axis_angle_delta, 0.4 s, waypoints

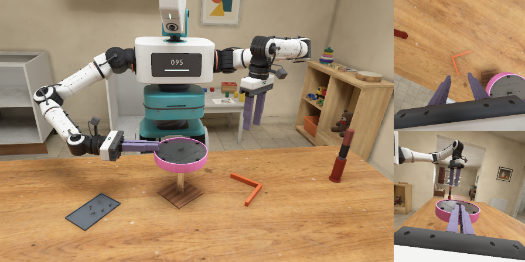R 440 -103 198, 17 99 2, 99 -17 -1, 6. L 440 230 269, 0 0 -100, 59 -81 0, 52. Base. Camera 1258 -123 655, -88 17 -44, 17 98 4

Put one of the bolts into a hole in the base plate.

right position: -0.2 -0.1 -0.4; rotation: -0.78 0.53 0.34 0.3; gripper: 0.0
left rotation: -0.95 0.31 0.00 0.3
base: 0.0 0.0 0.0
